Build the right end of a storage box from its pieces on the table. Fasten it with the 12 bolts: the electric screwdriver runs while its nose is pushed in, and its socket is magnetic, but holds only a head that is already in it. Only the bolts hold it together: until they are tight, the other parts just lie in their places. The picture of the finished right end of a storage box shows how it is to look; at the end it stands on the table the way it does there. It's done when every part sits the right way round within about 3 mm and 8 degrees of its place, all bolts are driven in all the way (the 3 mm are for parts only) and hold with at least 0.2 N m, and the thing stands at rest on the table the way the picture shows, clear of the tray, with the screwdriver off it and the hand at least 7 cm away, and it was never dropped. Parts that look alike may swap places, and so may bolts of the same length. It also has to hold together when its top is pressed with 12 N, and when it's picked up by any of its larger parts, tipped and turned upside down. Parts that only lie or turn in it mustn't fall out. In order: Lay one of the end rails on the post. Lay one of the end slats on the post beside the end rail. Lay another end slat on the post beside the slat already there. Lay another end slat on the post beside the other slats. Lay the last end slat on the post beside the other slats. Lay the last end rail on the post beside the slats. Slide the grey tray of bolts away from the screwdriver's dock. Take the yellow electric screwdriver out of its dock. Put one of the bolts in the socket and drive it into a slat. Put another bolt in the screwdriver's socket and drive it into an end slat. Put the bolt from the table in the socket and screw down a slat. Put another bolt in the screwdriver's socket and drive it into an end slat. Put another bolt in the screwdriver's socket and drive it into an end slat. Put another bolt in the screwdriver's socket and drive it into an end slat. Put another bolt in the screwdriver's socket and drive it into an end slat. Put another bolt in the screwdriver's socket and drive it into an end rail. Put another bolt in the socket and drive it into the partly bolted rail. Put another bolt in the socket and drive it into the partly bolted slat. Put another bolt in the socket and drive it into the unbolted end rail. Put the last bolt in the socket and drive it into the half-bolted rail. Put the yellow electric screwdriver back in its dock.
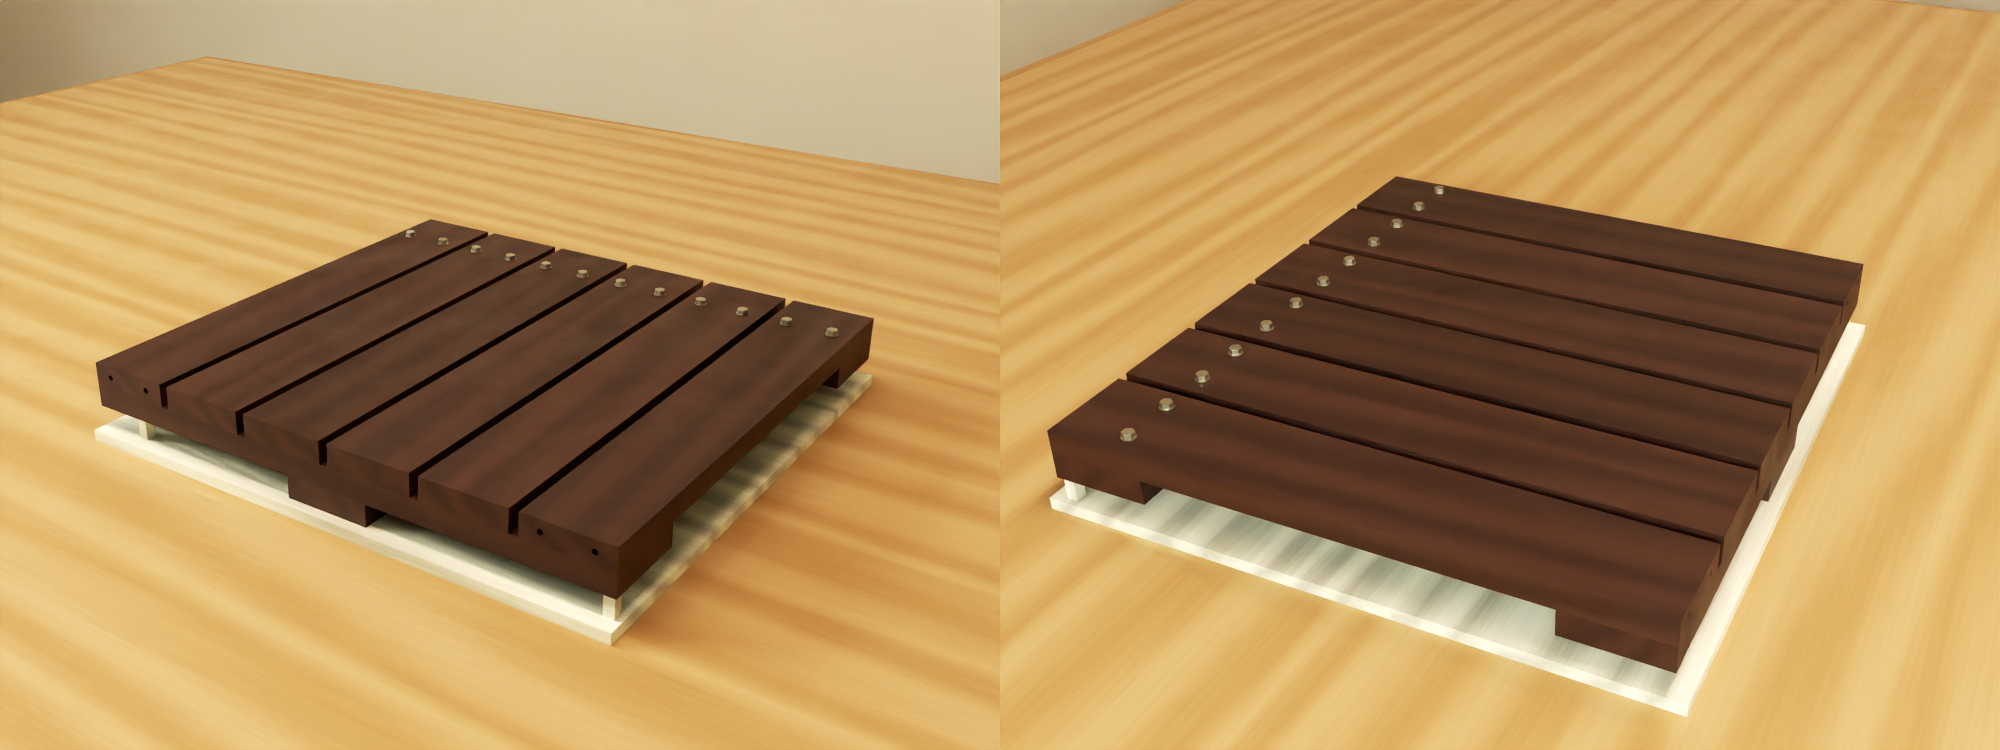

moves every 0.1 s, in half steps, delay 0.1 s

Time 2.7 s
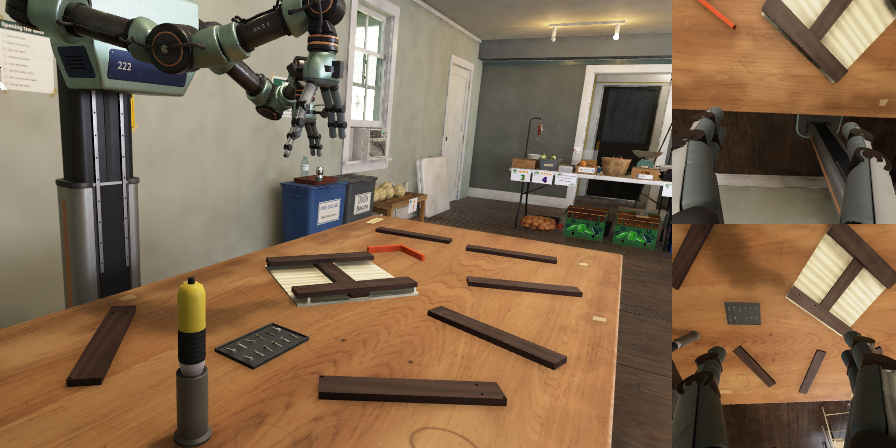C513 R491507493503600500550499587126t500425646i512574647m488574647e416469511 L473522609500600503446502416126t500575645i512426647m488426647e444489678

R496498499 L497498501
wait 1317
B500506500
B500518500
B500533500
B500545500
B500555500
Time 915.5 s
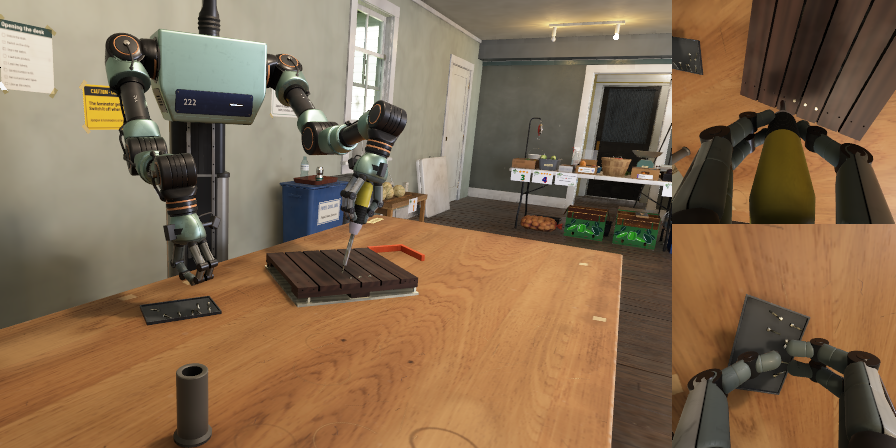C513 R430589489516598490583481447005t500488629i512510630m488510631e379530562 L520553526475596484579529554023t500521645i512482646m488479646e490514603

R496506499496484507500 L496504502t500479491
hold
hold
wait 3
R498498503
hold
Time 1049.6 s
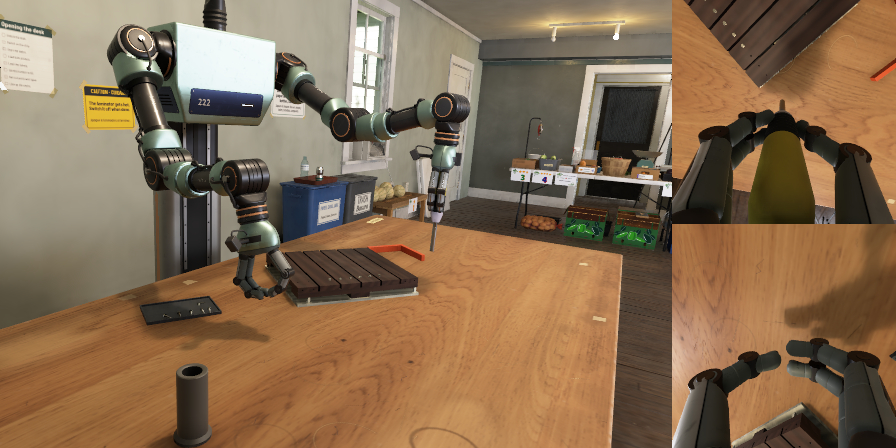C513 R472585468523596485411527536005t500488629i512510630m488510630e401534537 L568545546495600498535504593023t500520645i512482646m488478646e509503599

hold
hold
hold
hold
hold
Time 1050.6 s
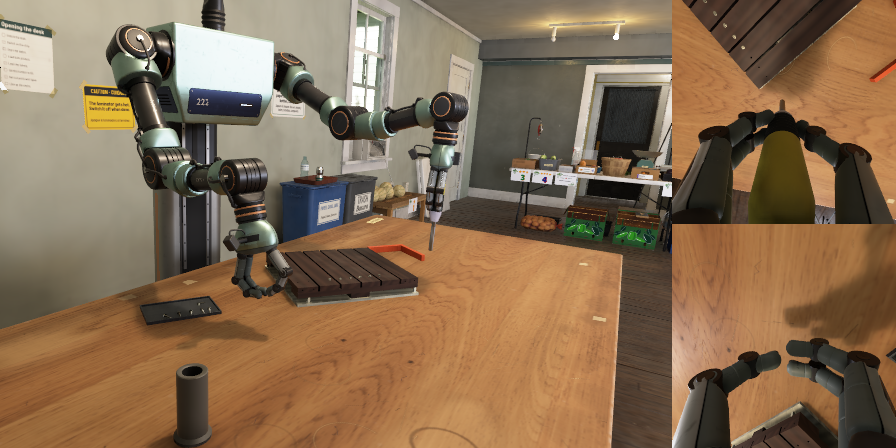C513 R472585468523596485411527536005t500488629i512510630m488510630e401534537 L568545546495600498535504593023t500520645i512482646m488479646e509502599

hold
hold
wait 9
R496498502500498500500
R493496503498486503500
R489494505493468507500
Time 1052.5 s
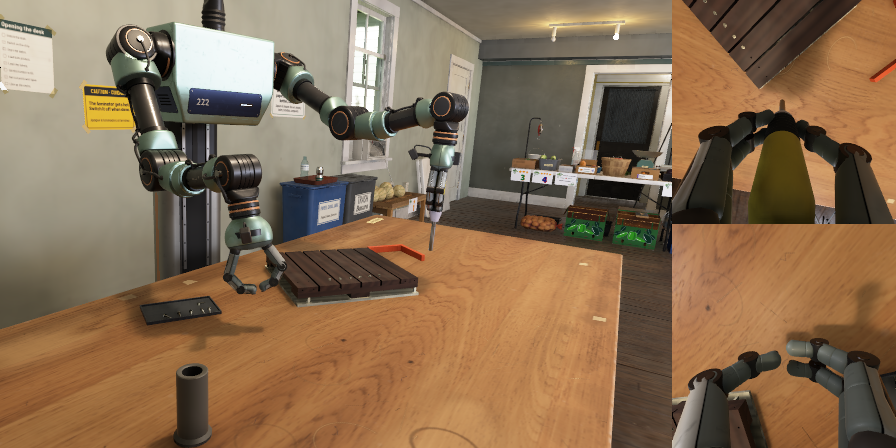C513 R466584471518597486409511460005t500488629i512510630m488510630e398536538 L568545546495600498535504593023t500520645i512482646m488479646e509502599

R472490510484400521500
R473492511485402519500
R476494511486406517500
R476496511487404516500
R473496511486398517500
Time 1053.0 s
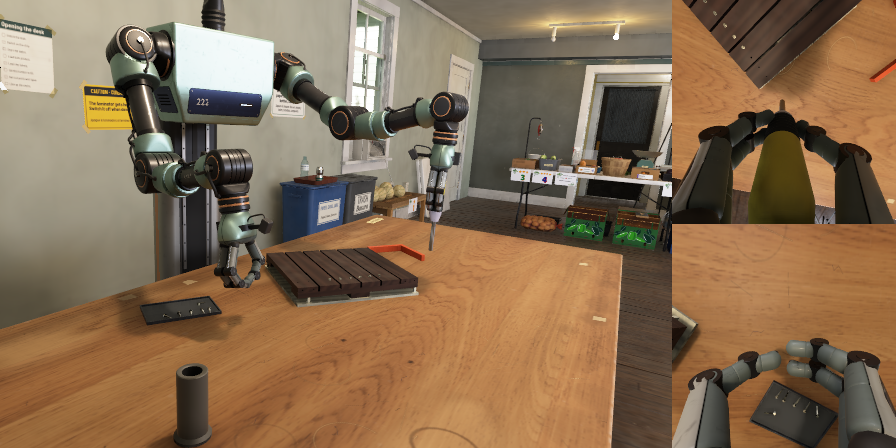C513 R459583474513598486465492407005t500488629i512510630m488510630e395537539 L568545546495600498535504593023t500520645i512482646m488479646e509502599

R472496510486396517500
R472498510487398516500
R473498511490398515500
R474500514490396515500
R475500512490398515500
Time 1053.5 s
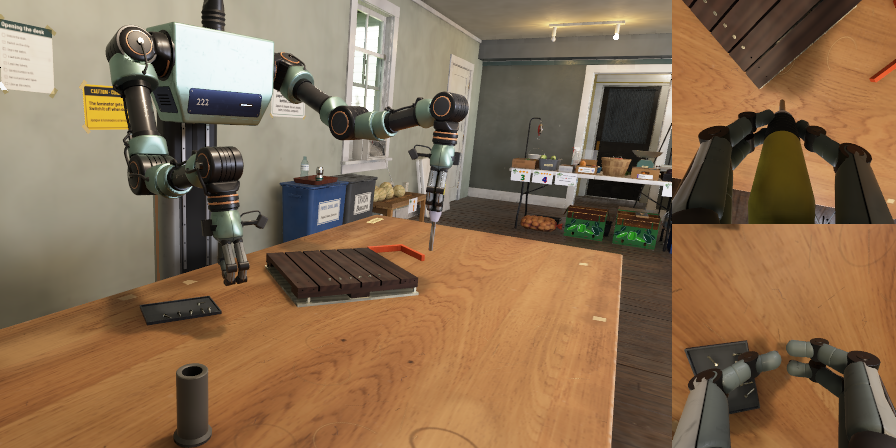C513 R452583477512599487556483419005t500488629i512510630m488510630e391539539 L568545546496600498535504593023t500520645i512482646m488479646e509502599

R472500513491396513500
R471502512492396512500
R469504511492394512500
R473506511494394513500
R475506512495394511500
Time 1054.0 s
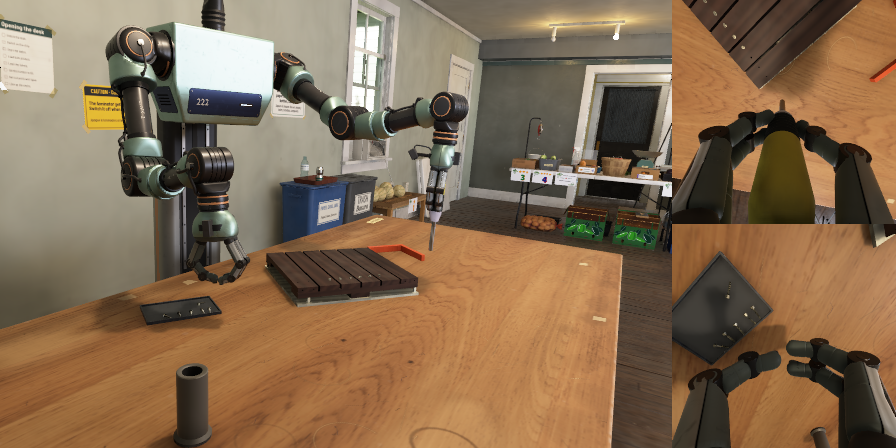C513 R443584479510599491599491511005t500488629i512510630m488510630e386541540 L568545546496600498535504593023t500520645i512482646m488478646e509502599

R475506512496402509500
R474506509496402509500
R473508511496400509500
R472510513497396508500
R472508513500396507500
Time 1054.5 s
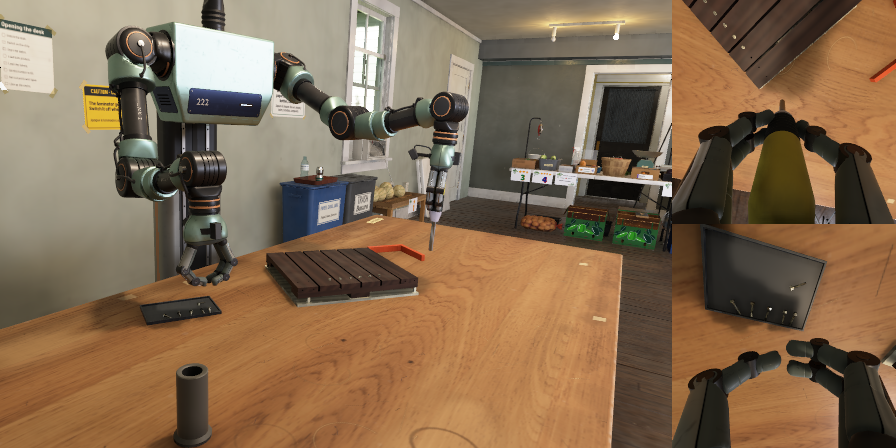C513 R437587481508600497551499586005t500488629i512510630m488510630e382542542 L568545546496600498535504593023t500520645i512482646m488478646e509502599

R473508511500396507500
R473510511500396507500
R473510511501402506500
R480506508502426504500
R486504507502450501500
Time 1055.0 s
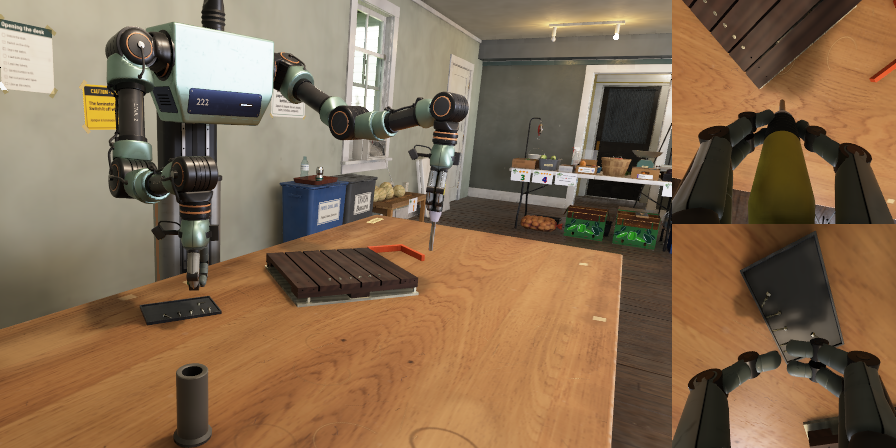C513 R432589484503600502469499595005t500488629i512510630m488510630e377543543 L568545546496600498535504593023t500520645i512482646m488478646e509502599

R492500504500474500500
hold
hold
R499498502
hold
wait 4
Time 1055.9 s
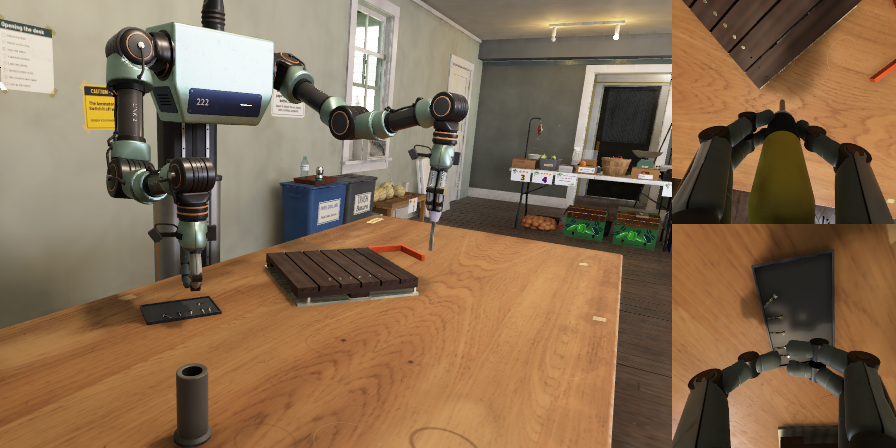C513 R431590484502600503458498591005t500488629i512510630m488510630e377543543 L568545546496600498535504593023t500520645i512482646m488478646e509502599

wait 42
R497508501
R494524498500504500500
R491538499500506500500
R489544498500506500500
R491540499500504500500
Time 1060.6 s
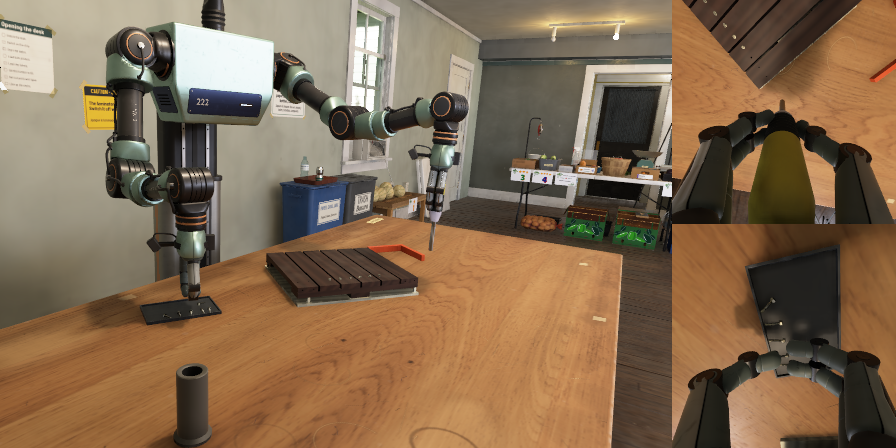C513 R430597483502600503461498592005t500488629i512510630m488510630e376543543 L568545546496600498535504593023t500520645i512482646m488478646e509502599

R494530501
R498518503
R499508504
R500502507
R497500512
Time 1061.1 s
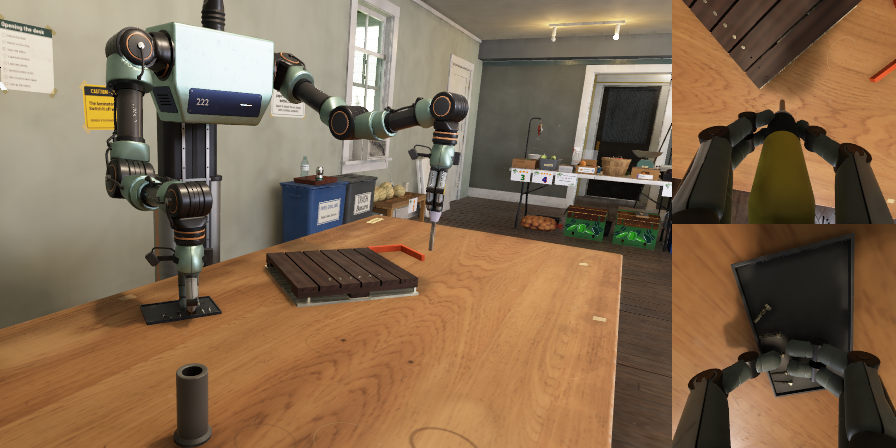C513 R430602484502600503462498592005t500488629i512510630m488510630e376543544 L568545546496600498535504593023t500520645i512482646m488478646e509502599

R493498517500502500500
R493498517
R494498516
R494498516
R495492511
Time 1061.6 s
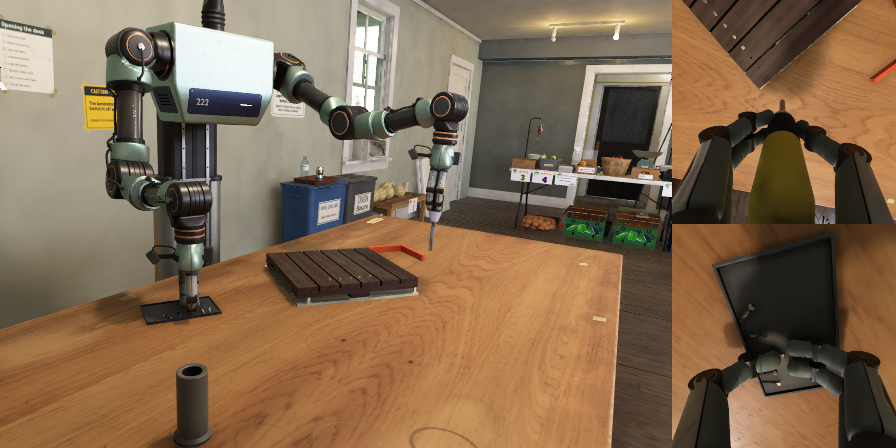C513 R428602488502600503463498593004t500489629i512510630m488510630e374544547 L568545546496600498535504593023t500520645i512482646m488478646e509502599

R497484505500502500500
R498480499498524499500
R499482494498554499500
R497486493499580497500
R498486492501596496500
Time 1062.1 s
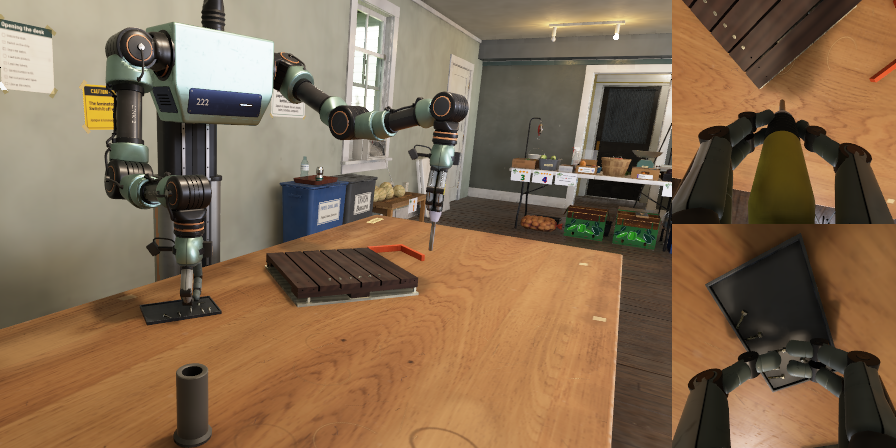C513 R428598487504600501497499600005t500488629i512510630m488510630e373544547 L568545546496600498535504593023t500520645i512482646m488478646e509502599

R496486492501604496500
R496484492501606496500
R497486493501602496500
R500486493502600494500
R500486493502600494500
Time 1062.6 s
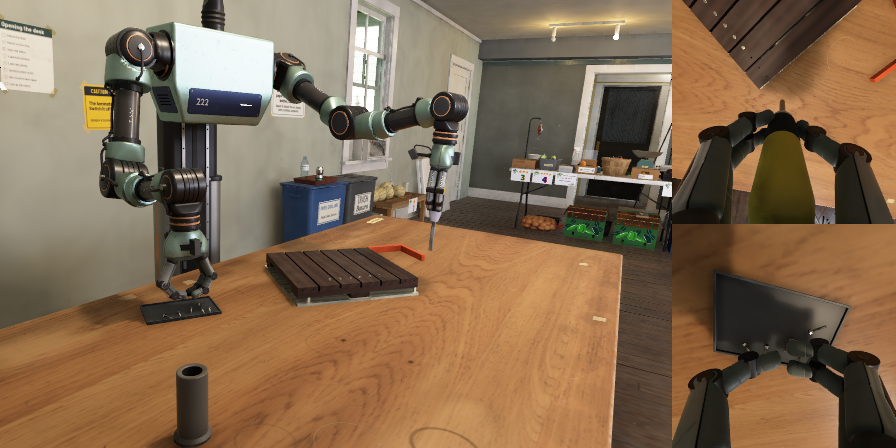C513 R427595485507600497573497568005t500488629i512510630m488510630e371544546 L568545546496600498535504593023t500520645i512482646m488478646e509502599

R497484493503602495500
R497484493504602493500
R497484493504600493500
R497488493504592493500
R498490496503580495500
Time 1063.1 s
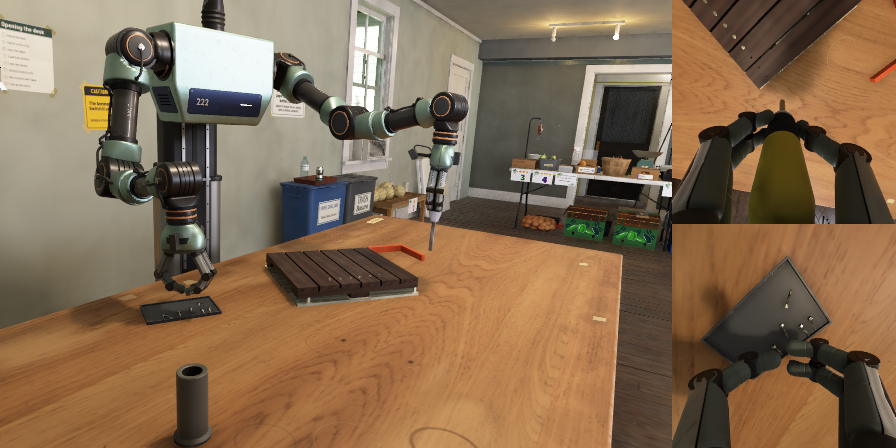C513 R427592484508599493597491476005t500488629i512510630m488510630e369543543 L568545546496600498535504593023t500520645i512482646m488478646e509502599

R498492496502558497500
R497494501501526498500
hold
R499498502
hold
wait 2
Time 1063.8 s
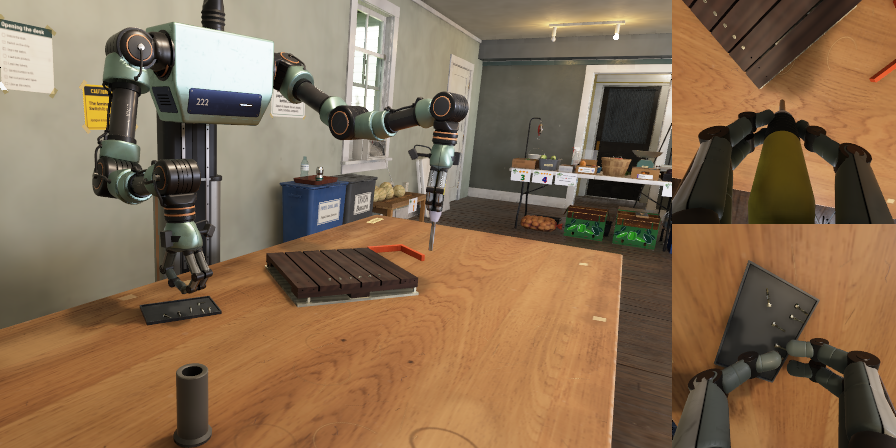C513 R427591483507599492587490452005t500488629i512510630m488510630e368543543 L568545546496600498535504593023t500520645i512482646m488478646e509502599

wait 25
Li500515495
hold
hold
hold
hold
hold
hold
hold
hold
hold
hold
hold
hold
hold
hold
hold
hold
Li500516494
R499506504
R501522510
R500534514
R499542512498502499500
R500538507
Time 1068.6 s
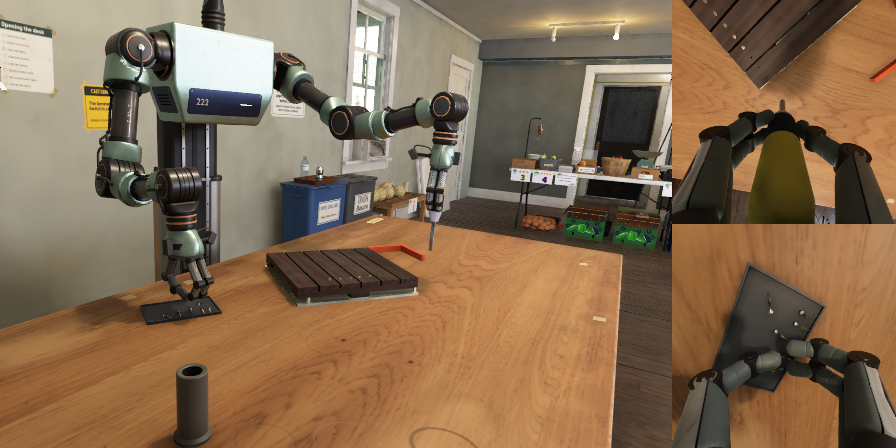C513 R427596485507599492587490452005t500488629i512510630m488510630e369544545 L568545546496600498535504593023t500520645i512482646m488478646e509502599

R499528504
R499518502
R499512502
R499508502t500505500i500495500m500495500
R499504502
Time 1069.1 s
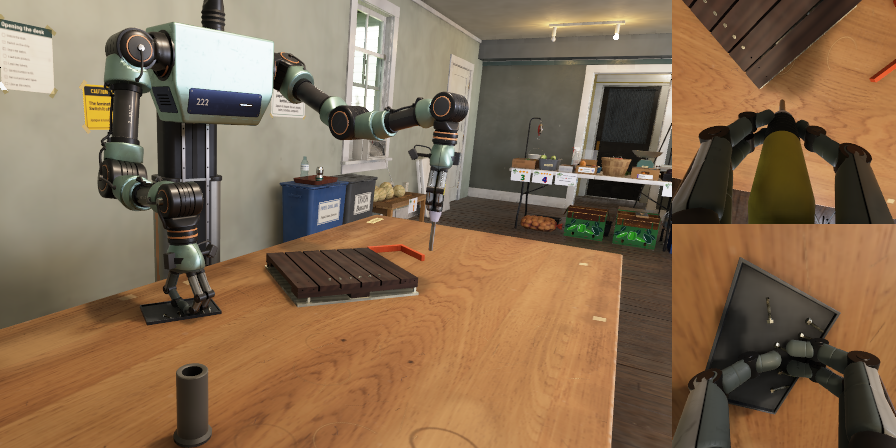C513 R427603486507599491587489451004t500489629i512510630m488510630e369544547 L568545546496600498535504593023t500520645i512482646m488478646e509502599

Ri500495500m500495500
Rt500499501i500499500m500499500
R500500500t500502498i500497498m500497498
Rt500507496i500494496m500494496
Rt500511493i500490494m500490494
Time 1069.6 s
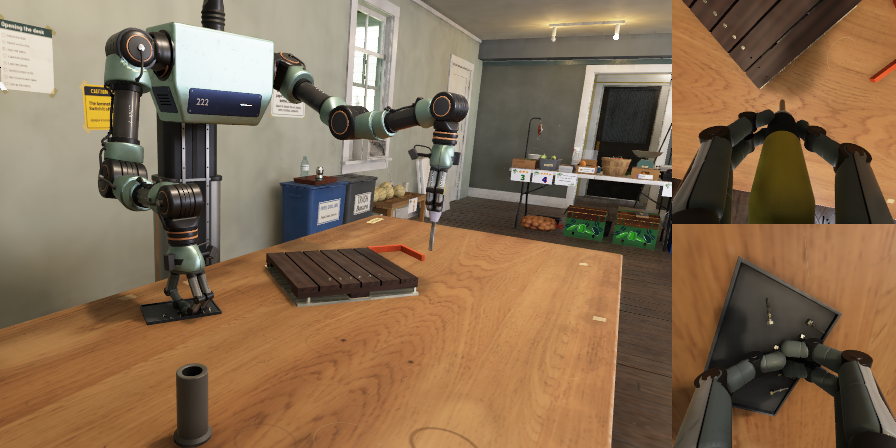C513 R427603486507599491587489451000t500494628i512505630m488505630e370544547 L568545546496600498535504593023t500520645i512482646m488478646e510502599

Rt500509495i500493496m500493496
Rt500506496i500495498m500496498
Rt500505498i500496499m500497499
R499496502t500505497i500495498
R499490502t500504498i500496499m500498499
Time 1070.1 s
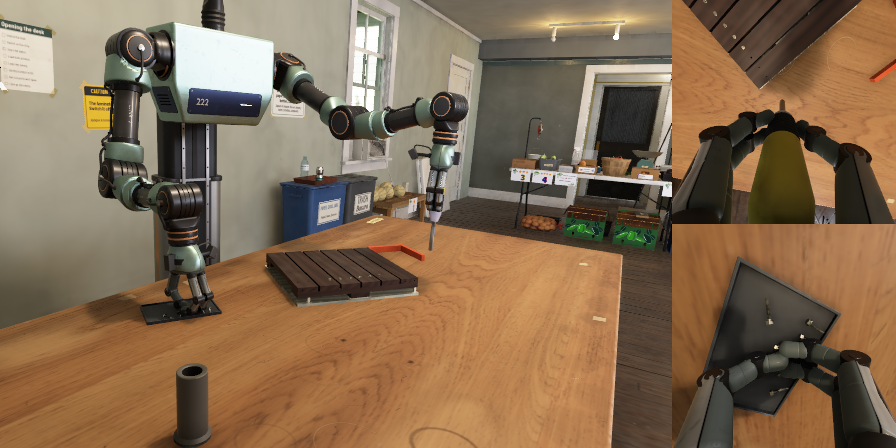C513 R427603486507599491587489451000t500495628i512504629m488502629e370544547 L568545546496600498535504593023t500520645i512482646m488478646e509502599

R499480502t500503498i500497499m500498499
R497468501
R497458501t500504498i500496499
R497456501i500496498m500497498
R497464501t500505497
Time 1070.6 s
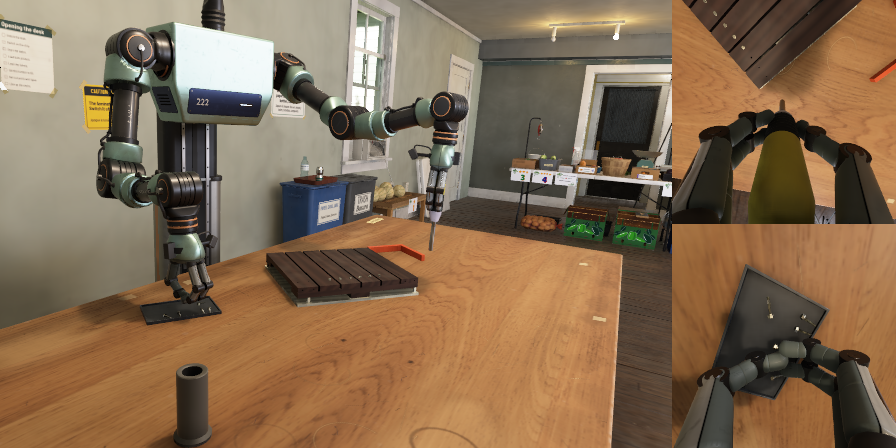C513 R427595486508599491587489451000t500495629i512503630m488503630e369544546 L568545546496600498535504593023t500520645i512482646m488478646e509502599

R497480501i500496498
hold
Rm500496498
hold
Ri500495498
Rt500506496i500495497
hold
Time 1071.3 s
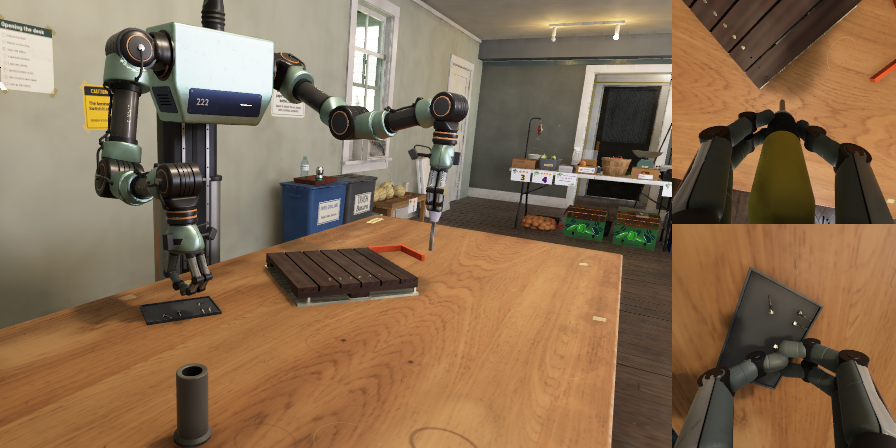C513 R427593485507599491587489451000t500495629i512503630m488502630e369544545 L568545546496600498535504593023t500520645i512482646m488478646e509502599

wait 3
Rm500496497
Rt500507496i500494497m500495497
hold
hold
Rt500505496i500496497m500497498
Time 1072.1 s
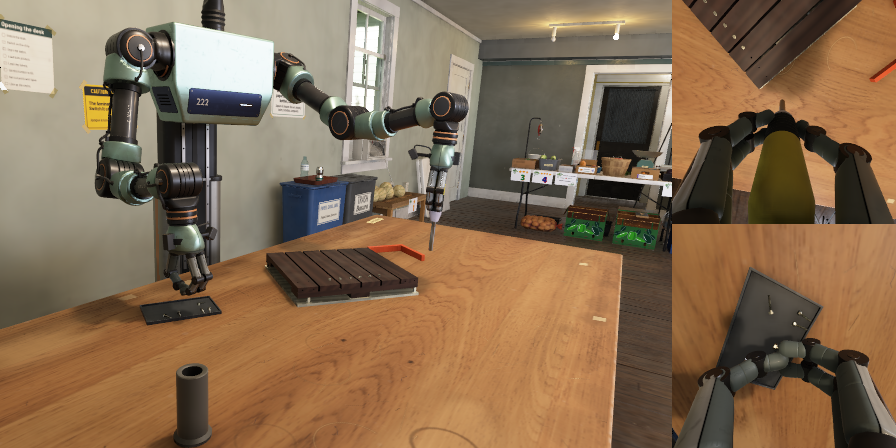C513 R427593485508599491587489451000t500496629i512503630m488502630e369544545 L568545546496600498535504593023t500520645i512482646m488478646e509502599

Rt500504497i500496498m500498499
hold
Rt500505497m500497498
hold
hold
Rt500504497
Rm500497498
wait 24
L494496501499500502500
L483496493495502504500
L468498483489502509500
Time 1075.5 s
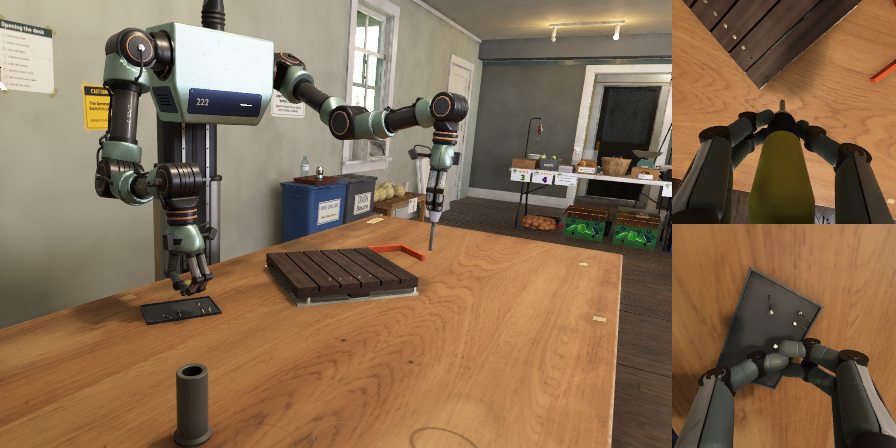C513 R427593485508599491587489451000t500496629i512503630m488503630e369544545 L568545545495600498535504593023t500520645i512482646m488478646e509502599

L446502466481502518500
R502496501 L428502452475504527500
R510494499503506495500 L421504450471506529500
R523490498508516488500 L419504448471506529500
R547482495517534478500 L419504448470504528500
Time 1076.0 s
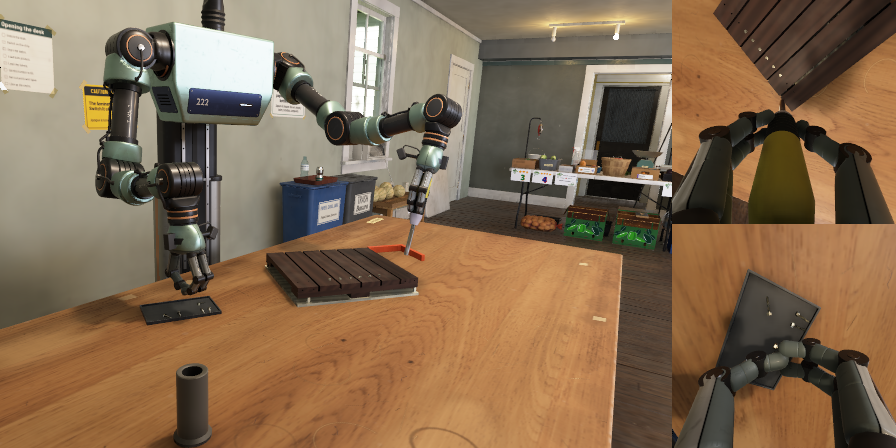C513 R428592485509599492586489450000t500496629i512503630m488503630e369544545 L554547535477595480536527589023t500520645i512482646m488479646e506507599

R569474493527550470500 L415502443466504530500
R578470492534558467500 L416504446467506528500
R579468493538562468500 L416504446468504529500
R582468492543564468500 L414504445467504528500
R584468493547564469500 L417504445468504527500
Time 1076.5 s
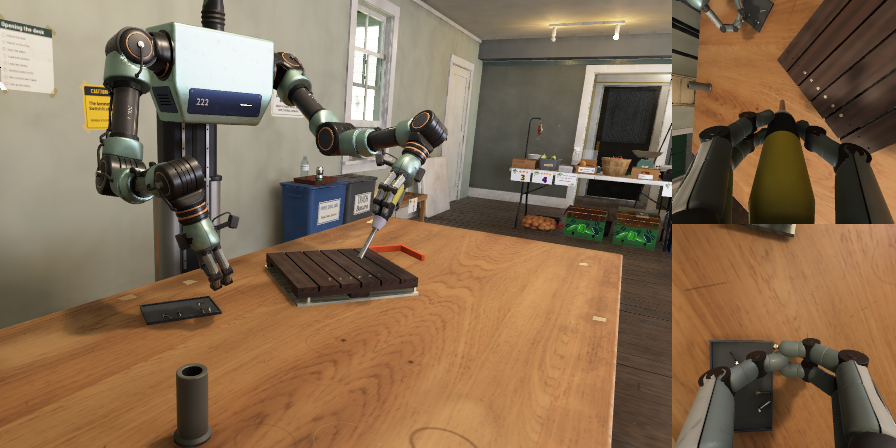C513 R446586484533594507552488416000t500496629i512503630m488503630e374541536 L532551520453577457528559576023t500520645i512482646m488479646e500514600

R584468493553564471500 L417506447468504527500
R585468494559566472500 L420506451469502525500
R580470495558560474500 L438506466476500518500
R570472499550550478500 L462502482485500512500
R558474507536534486500 L482498495493502507500
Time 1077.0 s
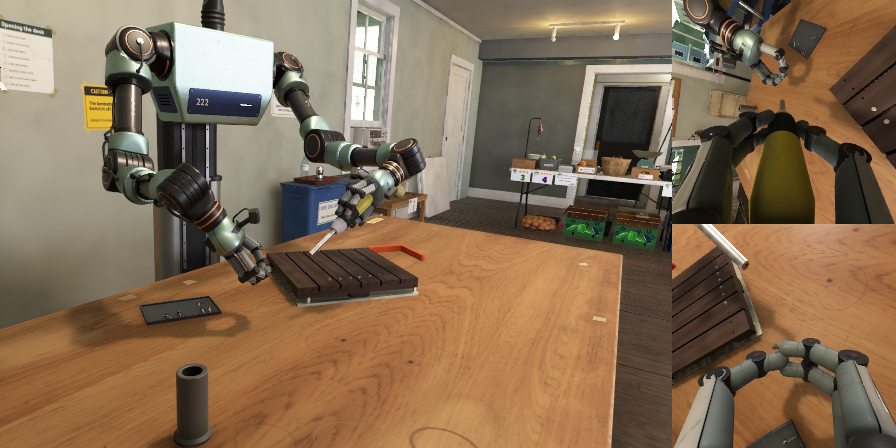C513 R470578482563574521498529404000t500496629i512503630m488503630e381537530 L511554506437551441514581556023t500520645i512482646m488479646e492520599

R543476514523520491500
R528480516512510496500 L499496504498500499500
R512490511
R503494507
R499496504498500499500
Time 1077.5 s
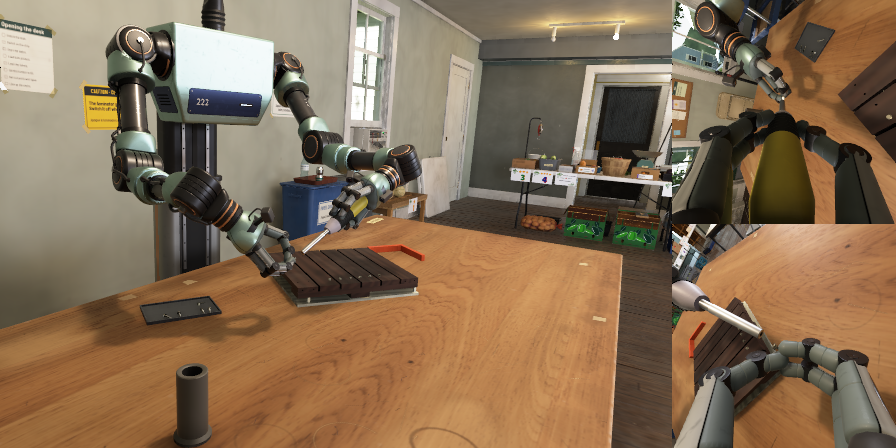C513 R481573484572565523484548413000t500496629i512503630m488503630e386537531 L509554505436547440512584553023t500520645i512482646m488479646e491520599

hold
hold
hold
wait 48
R501496503501500503500
R505494503499500504500
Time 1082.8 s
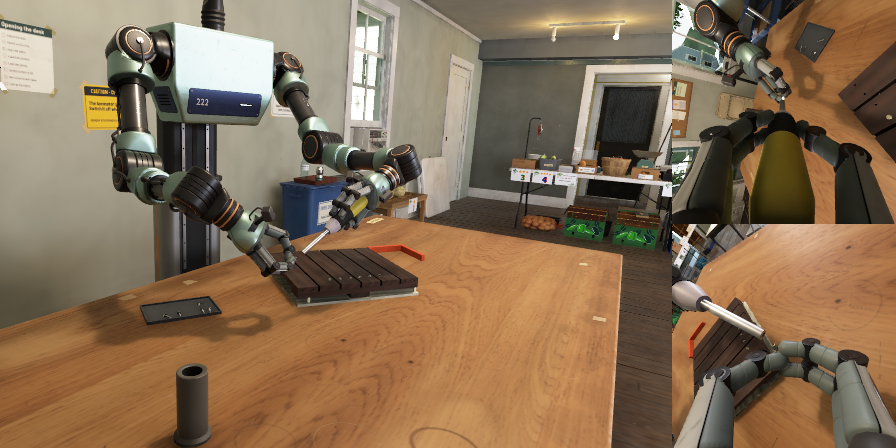C513 R481572484572565523485547413000t500496629i512503630m488503630e386537531 L509554505436548440512584553023t500520645i512482646m488479646e491520599

R508490506499500509500
R508490506499500512500
R505490503499500509500
R503492502498500506500
R502494504
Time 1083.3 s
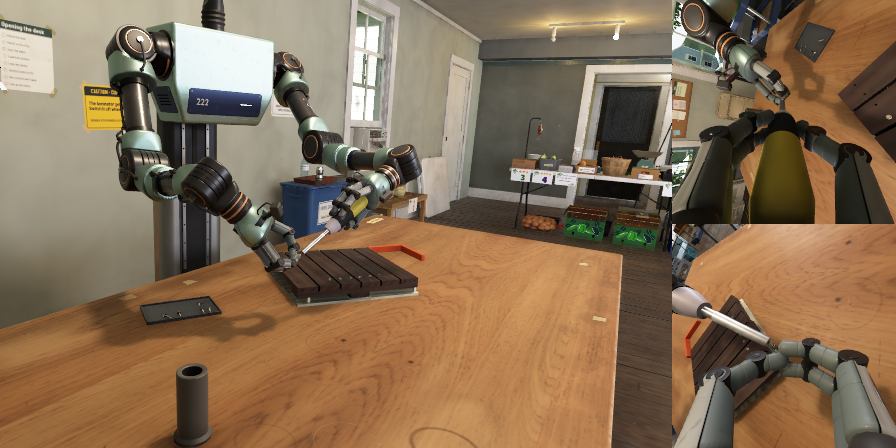C513 R483571485567571522481545413000t500496629i512503630m488503630e390536531 L509554505436548440512584553023t500520645i512482646m488479646e491520599

R502494504
R501494506
R501494506
hold
R501498503
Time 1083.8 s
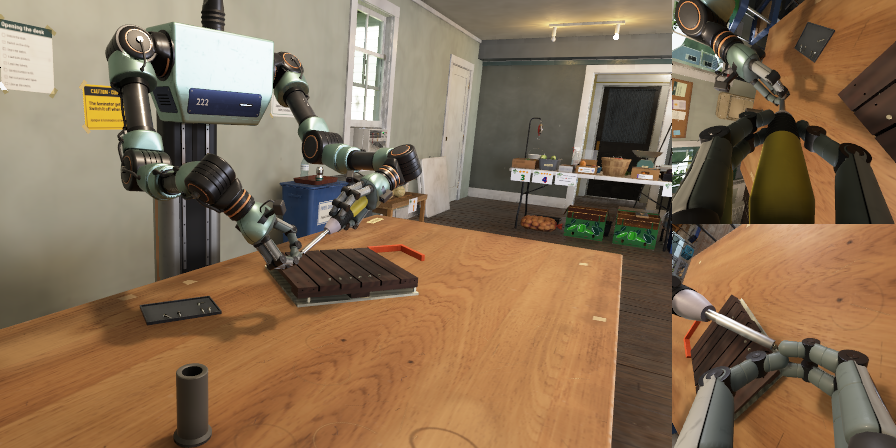C513 R484570485567571522481545413000t500496629i512503630m488503630e390536532 L509554505436548440512584553023t500520645i512482646m488479646e491520599

R501500503
hold
hold
R499498504
R499498504499498504500
R499496504497496508500
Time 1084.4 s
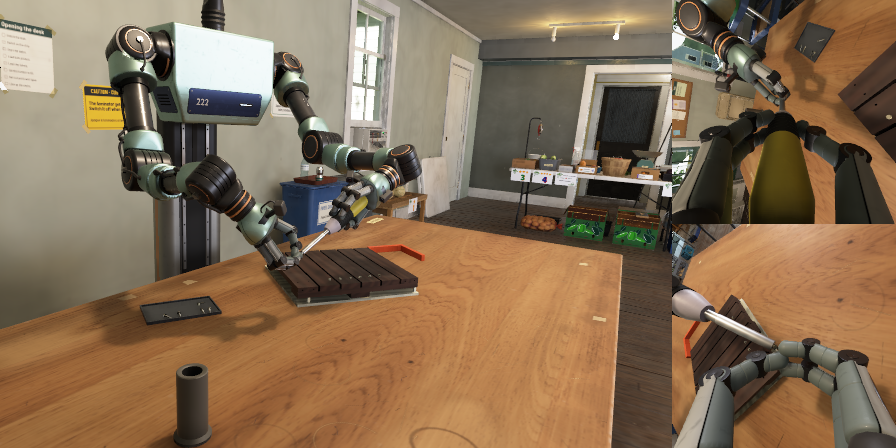C513 R484571486567571522481545413000t500496629i512503630m488503630e391536532 L509554505436548440512584553023t500520645i512482646m488479646e491520599

R501496503487502506500
R501496503479506506500
R498494503486496514500
R499492502493490522500
R500494500488496514500
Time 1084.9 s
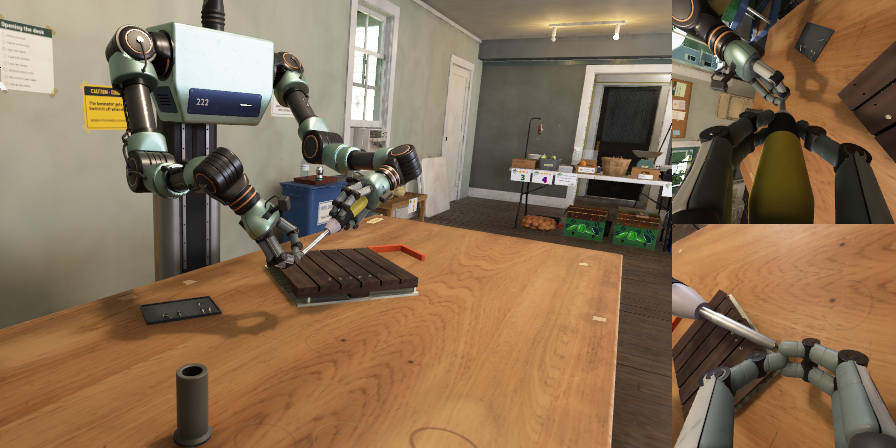C513 R484570486559579516479534408000t500496629i512503630m488503630e395535534 L509554505436548440512584553023t500520645i512482646m488479646e491520599

R499496502482504505500
R497496505488502504500
R497494505496498507500
R499496502
hold
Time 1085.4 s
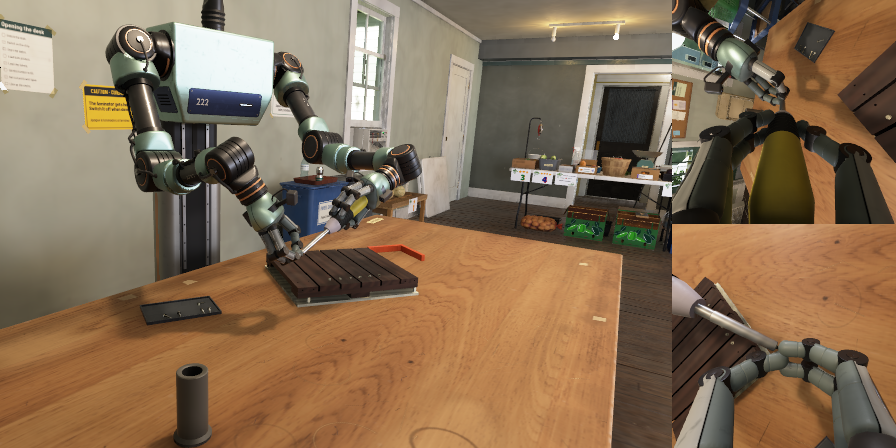C513 R484570486553585509477524406000t500496629i512503630m488502630e397536537 L509554505436548440512584553023t500520645i512482646m488479646e491520599

hold
hold
hold
R498496503
hold
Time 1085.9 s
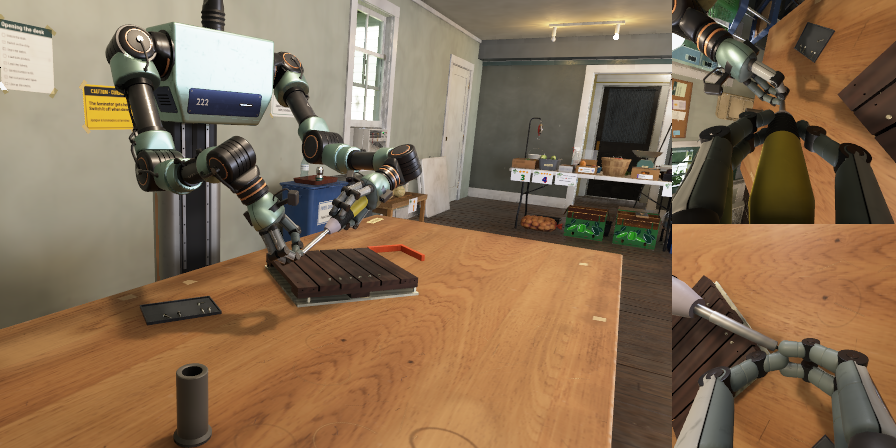C513 R484570485553585509477524406000t500496629i512503630m488502630e397536536 L509554505436548440512584553023t500520645i512482646m488479646e491520599

L499496502
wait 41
R501498503t500503497i500498498m500499498
Rt500498499i500503499m500504500
Rt500492501i500508500m500509501
Rt500490501i500510501m500510501
Rt500490502i500510501
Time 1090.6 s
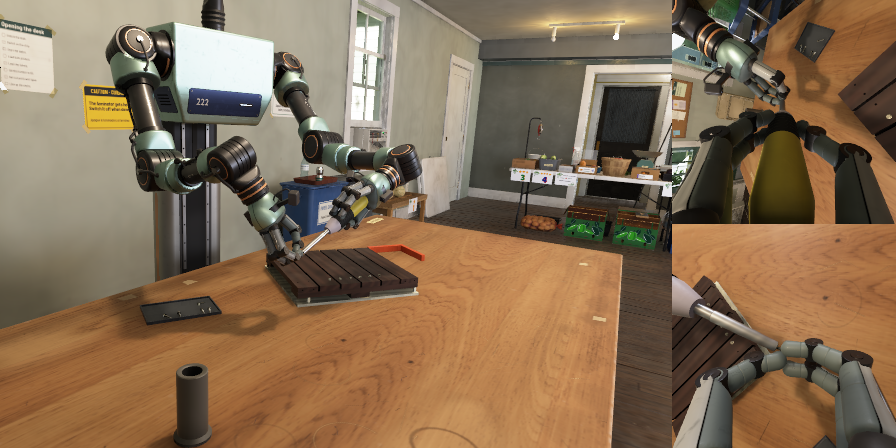C513 R484570485553585509477524406000t500492629i512507630m488508630e397536536 L509554505436548440512584553023t500520645i512482646m488479646e491520599

Rt500492500i500506500
Rt500497500i500502500
Rt500500499
Rt500502500i500499500
hold
R497496501
R497494501
R493488500 L501496506
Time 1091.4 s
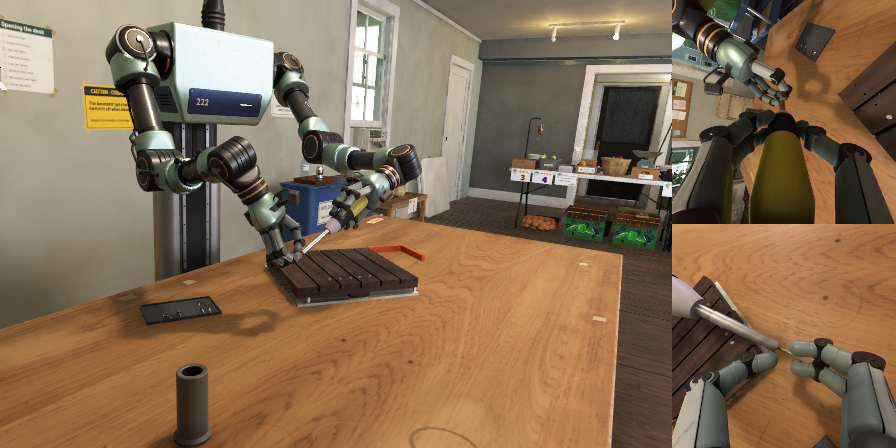C513 R484570485553585509477524406011t500485629i512514630m488513631e397536536 L509554505436548440512584553023t500520645i512482646m488479646e491520599

R485478497 L506496509502502497500
R476474496496494499500 L517496521505504489500
R471476497487482501500 L535494538507508478500
R464486500477466502500t500501499m500499499 L554492555509512468500
R460500502466448504500t500505497i500496498m500495498 L571488564514516461500
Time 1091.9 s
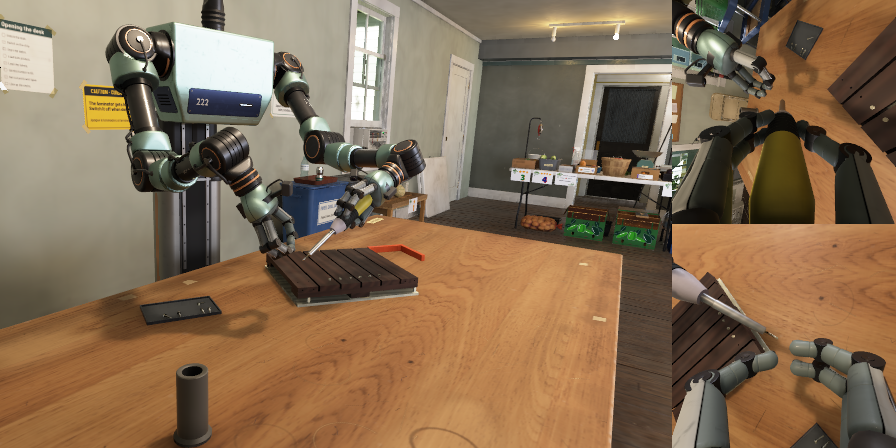C513 R480565484552585508482520404011t500485629i512514630m488513631e395536535 L513554509438555444520581556023t500520645i512482646m488479646e493520600

R457512503458434506500t500510494i500492496m500492496 L578488571517518456500
R460518502456430504500t500512493i500490495m500490495 L581488573517520456500
R462518503458428506500t500509495m500492496 L578490571520522458500
R457518503457424507500t500504500i500496499m500496499 L580490570522524459500
R458514501458422506500t500493505i500505504m500505504 L577490565521524461500
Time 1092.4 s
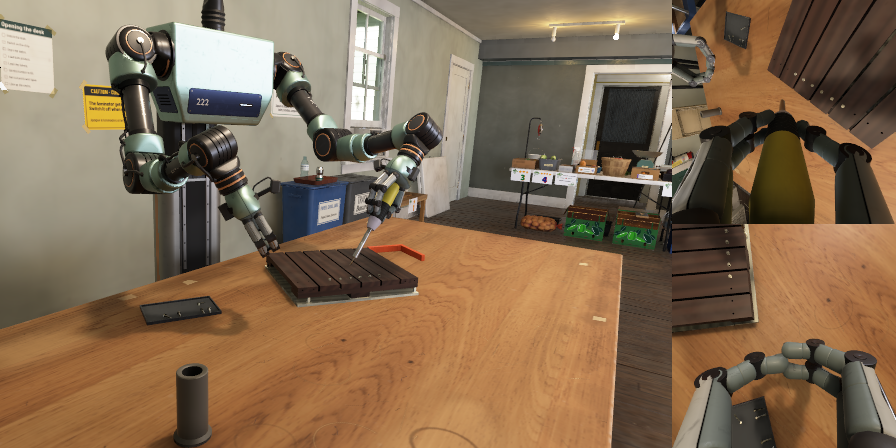C513 R468569485544590504544483412000t500496624i512505626m488505626e388538536 L536550528458584465560554559023t500520645i512482646m488479646e501516603

R460516499462424506500t500492505m500506504 L569494563522522464500
R461516501464424507500 L550502548518518473500
R460516499466420508500t500497502 L528514530511512483500
R460516502467420509500 L510520514506506492500
R463516502470422509500 L499516504
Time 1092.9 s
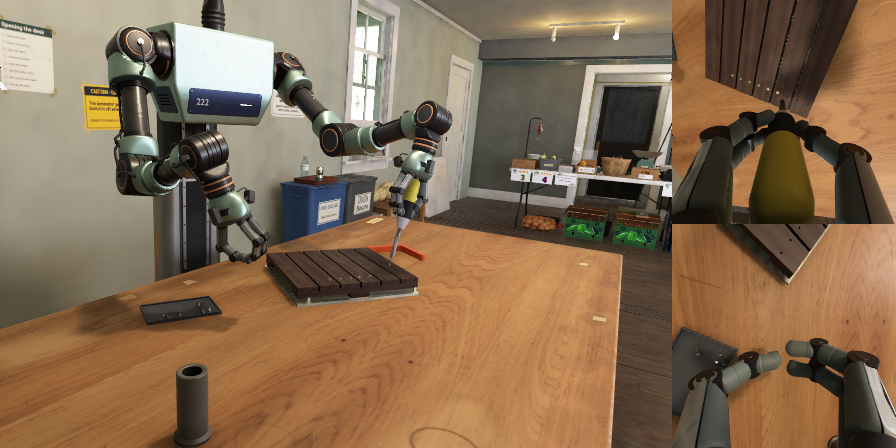C513 R457574484536593502590466472004t500488629i512510630m488510630e384540537 L550552539476596483579530554023t500520645i512482646m488478646e503515604

R461518501471420507500 L496510502
R460518499473418508500
R461516501474418509500 L497496501
R461516501476418511500
R458518501479418510500
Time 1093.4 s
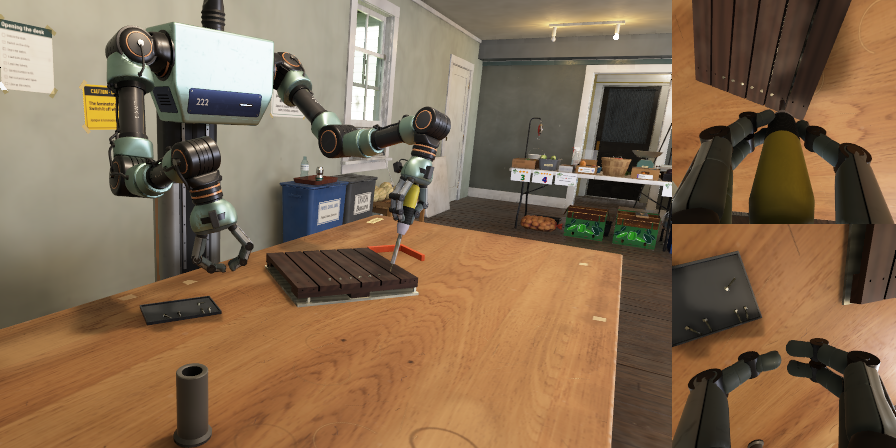C513 R446579483527596501584476548005t500489629i512510630m488510630e380541538 L550554539476596484579529554023t500520645i512482646m488478646e503515604

R458518501482416509500
R458518501483414511500
R460518502485416512500
R462518503487416513500
R461518501489414512500
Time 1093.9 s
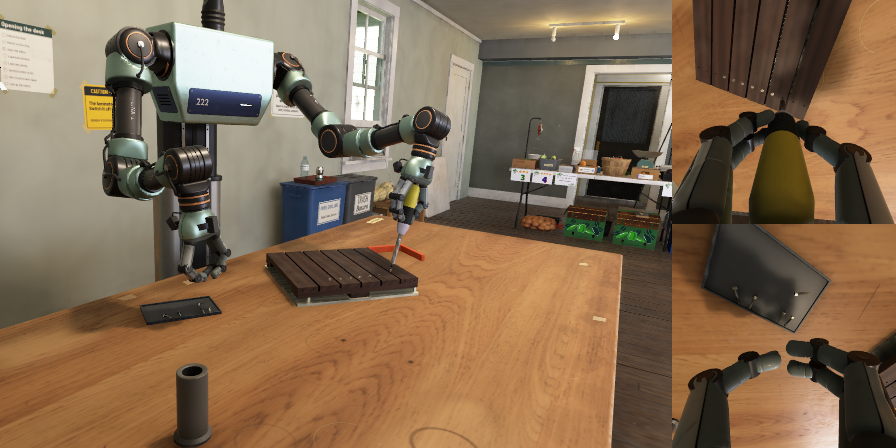C513 R436585482516599503528493596005t500489629i512510630m488510630e375542539 L550554539476596484579529554023t500520645i512482646m488478646e503515604

R461518501492416512500
R461518501493420510500
R467514502494432508500
R474508502496450507500
R484504502498472506500
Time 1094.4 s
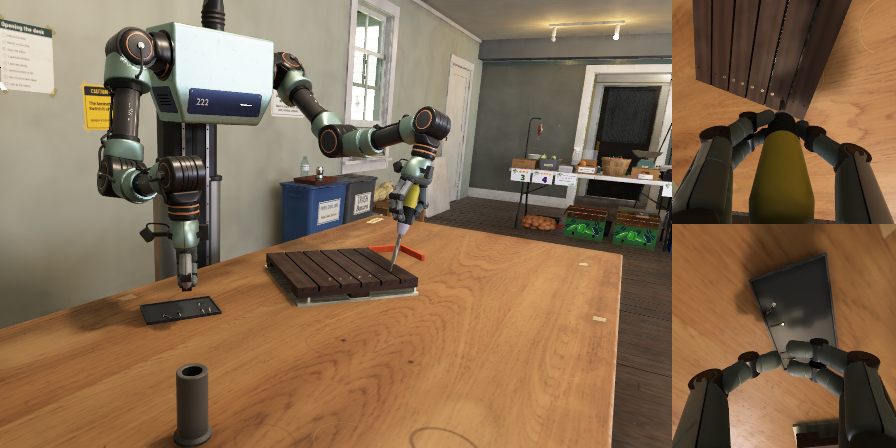C513 R427589482504600503461499592005t500489629i512510630m488510630e372542541 L550554539476596484579529554023t500520645i512482646m488478646e503515604

R493500503501488503500
R499498502
hold
hold
hold
hold
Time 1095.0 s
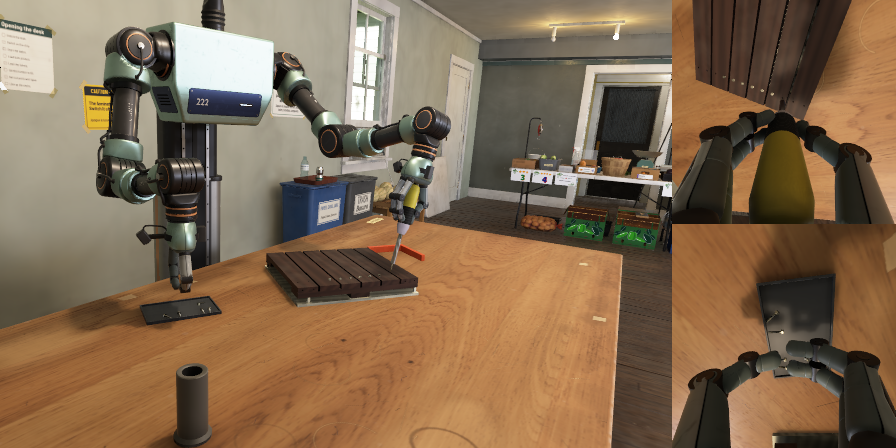C513 R426590482502600504453498588005t500489629i512510630m488510630e372542541 L550554539476596484579529554023t500520645i512482646m488478646e503515604

hold
hold
hold
hold
hold
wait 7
